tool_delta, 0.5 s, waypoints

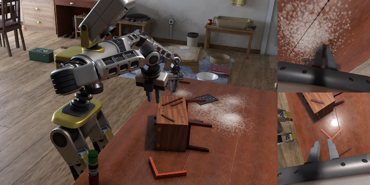R 70 535 1123, 13 94 32, 92 0 -38, 23. L 251 869 1978, 0 100 0, -99 0 -13, 9. Base. Camera 885, 1 41 91, 100 -2 0

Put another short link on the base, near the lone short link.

R514499509500515500503 L505503489499501500491 B500500500
